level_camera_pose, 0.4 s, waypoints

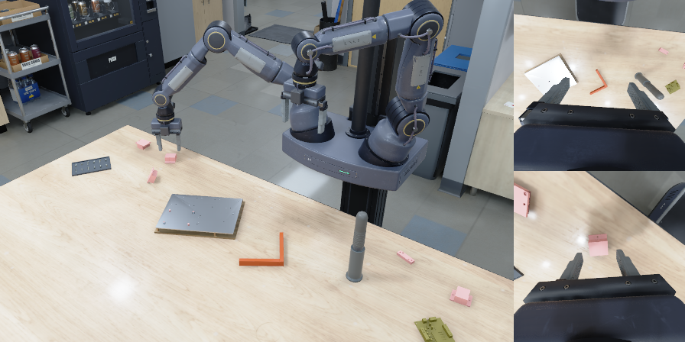R -362 948 1638, 0 100 0, 100 0 -4, 63. L 122 635 1227, 0 100 0, 80 0 -60, 110. Base. Camera 1007, -1 54 84, 100 2 0
R410737660500600500600500496063 L530659557500600500580500440110 B500500500

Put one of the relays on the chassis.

R409747660501600501600499496063
